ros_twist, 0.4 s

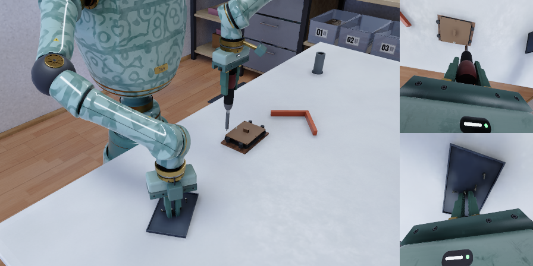R 533 -331 775, 0 0 -100, 51 86 0, 10. L 432 8 950, -1 0 -100, 0 -100 0, 34. Base. Camera 1022 -780 1446, -55 62 -55, 75 67 0

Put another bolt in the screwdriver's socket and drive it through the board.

right_twist: {linear: {x: 0.001, y: 0.000, z: -0.002}, angular: {x: 0.00, y: 0.00, z: 0.00}}
right_gripper: {position: 0.013}
left_twist: {linear: {x: 0.000, y: 0.000, z: 0.000}, angular: {x: 0.00, y: 0.00, z: 0.00}}
left_gripper: {position: 0.025}
cmd_vel: {linear: {x: 0.000, y: 0.000}, angular: {z: 0.000}}
